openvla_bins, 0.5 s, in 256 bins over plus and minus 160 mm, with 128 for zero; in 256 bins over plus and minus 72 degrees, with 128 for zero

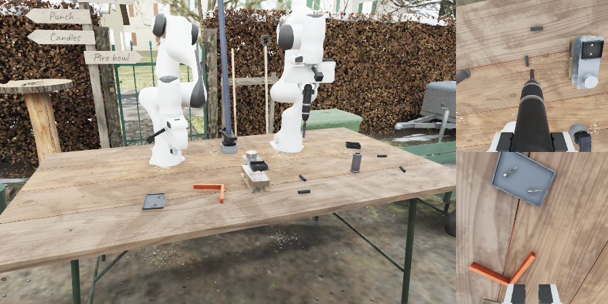R -215 -3 1143, 0 94 34, -53 -29 80, 12. L 324 -247 1176, 0 94 34, -99 4 -11, 33. Camera 575, 0 -94 -34

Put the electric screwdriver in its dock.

128 128 128 128 128 128 37 213 128 163 128 128 128 73
